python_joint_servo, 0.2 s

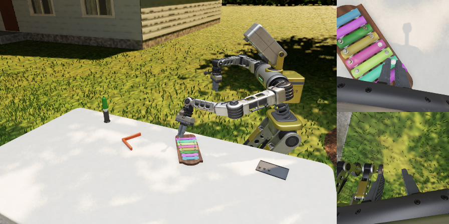R joints 84 80 -80 123 -89 94 25, 349 -330 153, 1 0 -100, 31 -95 0, 40. L joints 75 21 -83 61 -134 88 -88, 617 229 61, 28 42 -86, 78 -62 -5, 11. Torso joints 351. Base. Camera 605 1526 835, 6 -90 -43, -100 -6 -2
right.servo_j([1.470, 1.388, -1.397, 2.139, -1.551, 1.640, 0.440])
right.gripper.move(0.040)
left.servo_j([1.304, 0.370, -1.442, 1.070, -2.330, 1.538, -1.530])
left.gripper.move(0.011)
torso.move(0.351)
base.move(0.000, 0.000, 0.000)

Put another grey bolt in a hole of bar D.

left.servo_j([1.290, 0.365, -1.451, 1.055, -2.339, 1.513, -1.532])
left.gripper.move(0.008)
